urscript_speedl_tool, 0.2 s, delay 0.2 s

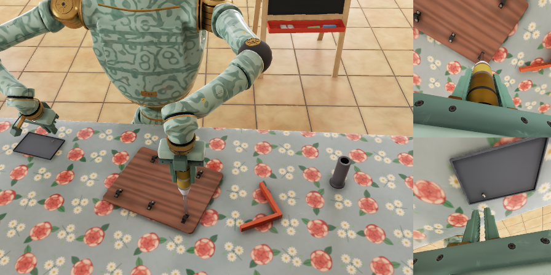R -544 952 992, 9 95 31, -96 -1 28, 9. L -69 823 671, -1 100 -1, 100 1 -8, 37. Base. Camera 1012, -1 71 71, 100 1 0

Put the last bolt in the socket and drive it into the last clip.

speedl(in_tool([0.015, 0.007, 0.043, 0.00, 0.00, 0.00]), a=5) # right
rq_move(232) # right
speedl(in_tool([0.000, 0.000, 0.000, 0.00, 0.00, 0.00]), a=5) # left
rq_move(193) # left
set_base([0.000, 0.000, 0.00])
